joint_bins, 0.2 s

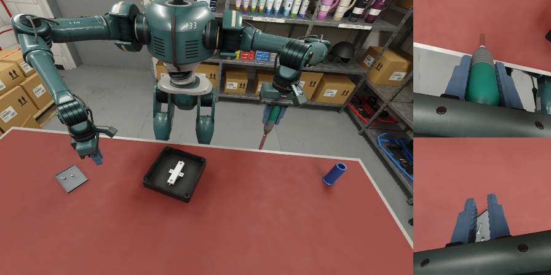R joints 102 37 -126 89 -79 62 -67, 503 -226 117, 0 0 -100, 92 39 0, 15. L joints 92 72 -77 108 -85 103 37, 410 360 291, 0 1 -100, 0 -100 -1, 30. Torso joints 407. Base. Camera 900 166 677, -70 -2 -71, -7 100 5

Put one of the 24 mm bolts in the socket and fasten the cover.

119 145 132 120 121 130 137 36 128 128 128 128 128 127 128 1 129 128 128 128
